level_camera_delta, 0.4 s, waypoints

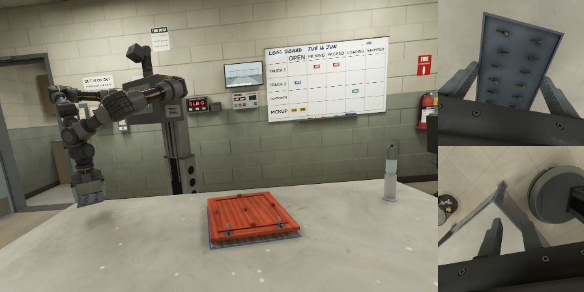R -836 200 1161, 0 100 0, 46 0 89, 28. L -611 325 878, 0 100 0, 87 0 49, 96. Base. Camera 428, -1 16 99, 100 9 0

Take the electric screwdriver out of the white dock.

R508500485499496500500 L518497493500496500490 B500500583
